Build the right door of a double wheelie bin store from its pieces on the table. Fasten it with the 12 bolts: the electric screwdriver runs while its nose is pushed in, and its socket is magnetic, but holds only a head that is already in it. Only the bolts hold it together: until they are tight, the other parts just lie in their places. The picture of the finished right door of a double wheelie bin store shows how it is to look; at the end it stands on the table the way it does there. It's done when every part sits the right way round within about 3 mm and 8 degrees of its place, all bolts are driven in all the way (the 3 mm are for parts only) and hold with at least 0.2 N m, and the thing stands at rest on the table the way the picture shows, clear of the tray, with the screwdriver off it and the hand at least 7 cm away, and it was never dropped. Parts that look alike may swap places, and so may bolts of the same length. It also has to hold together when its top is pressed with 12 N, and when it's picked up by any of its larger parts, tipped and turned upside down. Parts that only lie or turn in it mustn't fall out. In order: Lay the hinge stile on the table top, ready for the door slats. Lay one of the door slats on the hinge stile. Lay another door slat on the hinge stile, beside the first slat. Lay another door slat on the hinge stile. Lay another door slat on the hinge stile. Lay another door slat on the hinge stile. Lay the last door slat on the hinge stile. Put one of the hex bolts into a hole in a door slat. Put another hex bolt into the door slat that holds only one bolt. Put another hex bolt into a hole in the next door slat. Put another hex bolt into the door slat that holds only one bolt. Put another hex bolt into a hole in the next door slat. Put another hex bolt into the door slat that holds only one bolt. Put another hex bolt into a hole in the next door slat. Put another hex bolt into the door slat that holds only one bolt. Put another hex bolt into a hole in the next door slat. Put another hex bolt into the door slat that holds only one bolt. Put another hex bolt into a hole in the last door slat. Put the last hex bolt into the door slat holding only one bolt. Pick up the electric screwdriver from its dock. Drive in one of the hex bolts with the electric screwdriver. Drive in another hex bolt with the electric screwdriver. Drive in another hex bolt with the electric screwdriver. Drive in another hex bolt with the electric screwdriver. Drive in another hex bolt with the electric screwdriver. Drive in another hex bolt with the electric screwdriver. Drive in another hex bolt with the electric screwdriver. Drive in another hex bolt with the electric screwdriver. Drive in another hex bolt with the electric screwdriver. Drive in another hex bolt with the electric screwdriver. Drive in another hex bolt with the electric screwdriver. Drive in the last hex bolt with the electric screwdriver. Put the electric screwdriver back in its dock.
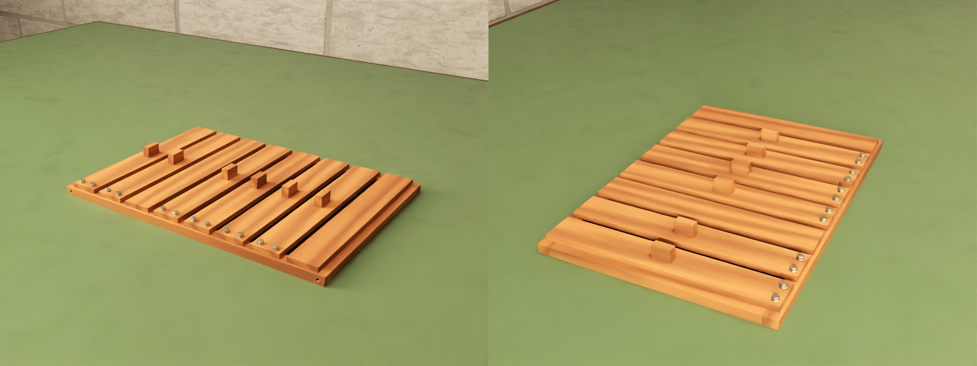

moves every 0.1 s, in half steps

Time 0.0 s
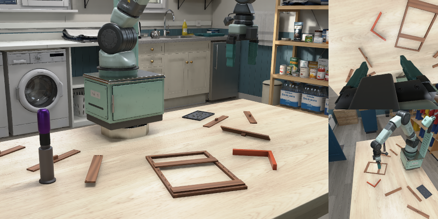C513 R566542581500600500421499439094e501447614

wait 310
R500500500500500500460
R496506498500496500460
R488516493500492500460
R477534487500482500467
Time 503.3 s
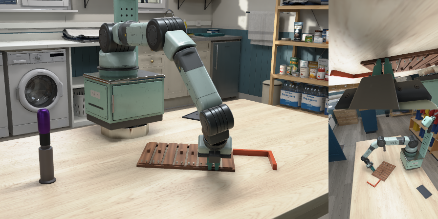C513 R540616539507580559401500511010e502516557

hold
hold
hold
hold
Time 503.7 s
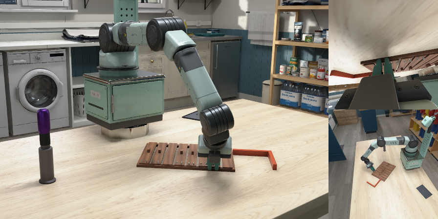C513 R540616539507580559401500511010e502516557

hold
hold
hold
hold
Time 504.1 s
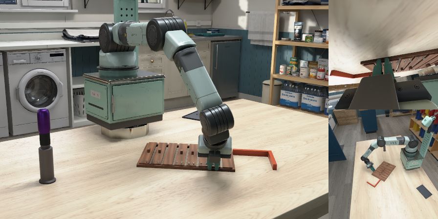C513 R540616539507580559401500511010e502516557

R500498500
R500494500
R502484500
R504474500498498500500
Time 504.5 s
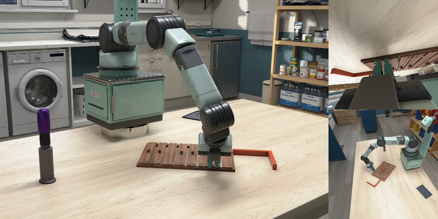C513 R540614539507580559401500511010e502515557

R515470513494490500500
R532472532490480499500
R549480553486472501500
R558488565482466501500
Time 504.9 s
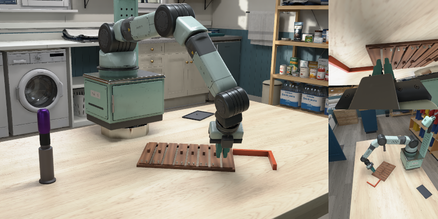C513 R549608548497585552400500494010e509506562

R560492569480462499500
R562494576480460497500
R558498581480458495500
R551502583480460493500
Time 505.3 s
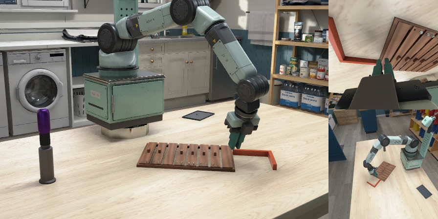C513 R561608565486592536407500464010e521498576

R547504585480460491500
R543502587480460491500
R541502590483460489500
R535504590485460487500
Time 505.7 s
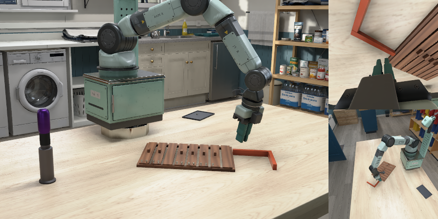C513 R570608584486597519422500437010e530490592

R533502594485460487500
R533500598485458485500
R527500596487458483500
R520500601487458481500
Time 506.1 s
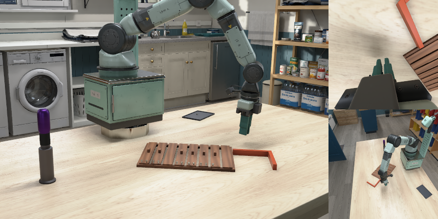C513 R577609606494600504446501416010e535484609

R516500601489460481500
R512502601491460481500
R508502601491458479500
R502502602493458480500
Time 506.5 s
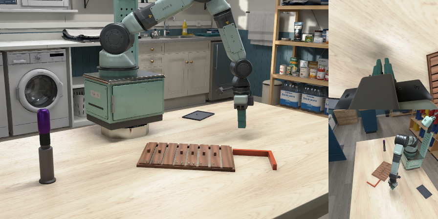C513 R579609629509600498476500403010e536479627

R496500604495458478500
R490498602497458478500
R484498603499456478500
R482500603501456478500
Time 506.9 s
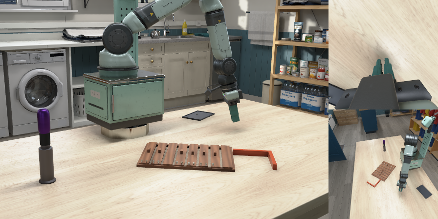C513 R576609651526597502509500400010e534476646

R476500603503458478500
R470496604505458478500
R464496606507456478500
R458498604507456478500e478506571
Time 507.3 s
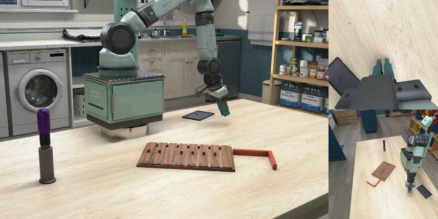C513 R569608674538591517541500409010e530476662

R452496599509456480500
R450492599513456481500e483508551
R446496597515456481500
R437504595517454483500
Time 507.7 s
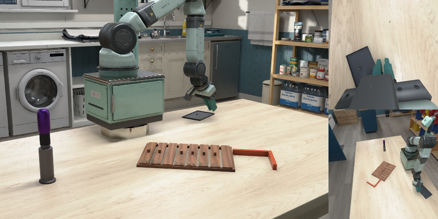C513 R557608696541582540569500428010e525478674

R435512585517456485500
R440514577517458485500e506542534
R446514565515464489500
R459510544510476493500
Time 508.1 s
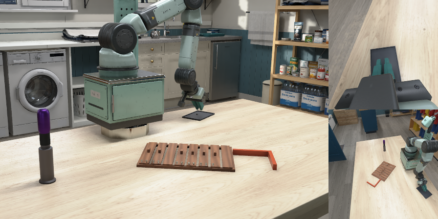C513 R544610711534573560587500450010e526486682

R474508527508486496500
R489504511
hold
hold
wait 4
